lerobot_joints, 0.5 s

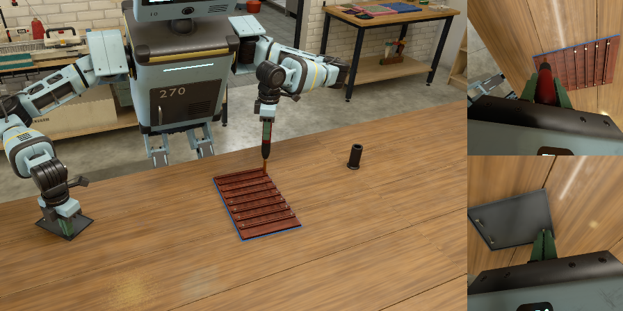R joints 60 73 -45 102 -107 82 -107, 436 -464 782, 0 1 -100, 75 67 1, 2. L joints 105 49 -71 130 -90 103 -40, 382 196 946, 0 0 -100, 87 -49 0, 30. Torso joints 398. Base. Camera 1350 -306 1604, -76 30 -57, 36 93 1
{"right_j1.pos": 59.7, "right_j2.pos": 72.8, "right_j3.pos": -44.9, "right_j4.pos": 102.4, "right_j5.pos": -106.6, "right_j6.pos": 82.1, "right_j7.pos": -107.3, "right_grip.pos": 1, "left_j1.pos": 104.8, "left_j2.pos": 49.3, "left_j3.pos": -70.7, "left_j4.pos": 130.4, "left_j5.pos": -90.0, "left_j6.pos": 102.7, "left_j7.pos": -39.9, "left_grip.pos": 28, "t1.pos": 398.1, "forward.pos": 0.0, "left.pos": 0.0, "turn_left.pos": 0.0}

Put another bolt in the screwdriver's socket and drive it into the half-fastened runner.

{"right_j1.pos": 62.6, "right_j2.pos": 69.4, "right_j3.pos": -43.6, "right_j4.pos": 108.7, "right_j5.pos": -105.7, "right_j6.pos": 87.7, "right_j7.pos": -95.0, "right_grip.pos": 0, "left_j1.pos": 104.4, "left_j2.pos": 49.4, "left_j3.pos": -71.0, "left_j4.pos": 130.5, "left_j5.pos": -90.6, "left_j6.pos": 102.4, "left_j7.pos": -40.1, "left_grip.pos": 0, "t1.pos": 397.9, "forward.pos": -0.1, "left.pos": 0.1, "turn_left.pos": 0.0}
